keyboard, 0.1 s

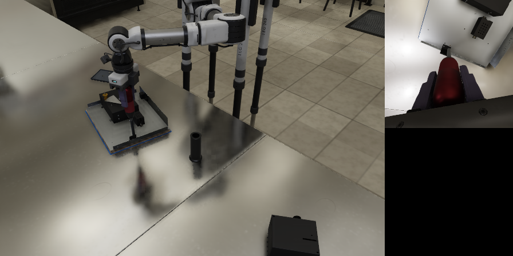R -224 657 933, 0 100 -1, 39 1 92, 36. Base. Camera 856, 0 64 77, 100 0 0

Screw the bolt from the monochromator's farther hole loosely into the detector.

> f2 x35
